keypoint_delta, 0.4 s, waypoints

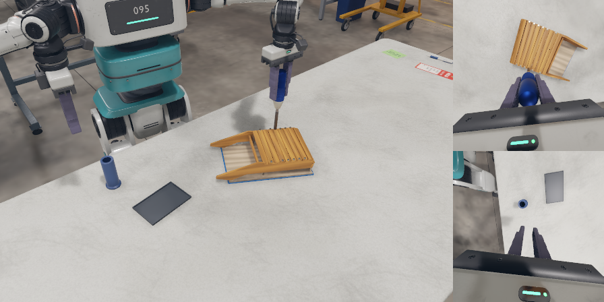R -392 538 764, 0 100 0, 51 0 -86, 22. L 166 604 1031, 0 100 -1, -81 -1 -59, 37. Base. Camera 809, 0 63 77, 100 0 0

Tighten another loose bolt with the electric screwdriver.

R499500500501500500501500500 L499489499509501506493500495 B500500500
